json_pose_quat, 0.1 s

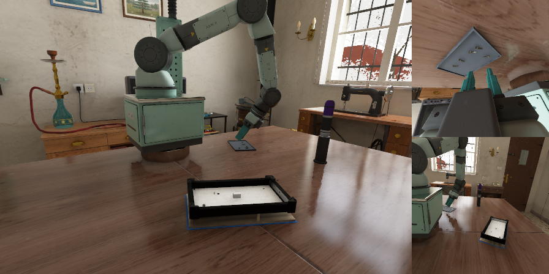R 91 323 56, -43 -28 -86, 53 -85 1, 30. Camera 793 -322 307, -81 53 -27, 54 84 2
{"arm": {"position": [0.091, 0.323, 0.056], "rotation": [0.076, 0.927, 0.264, -0.256], "gripper": 0.030}}

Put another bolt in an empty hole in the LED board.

{"arm": {"position": [0.097, 0.331, 0.055], "rotation": [0.135, 0.868, 0.368, -0.305]}}
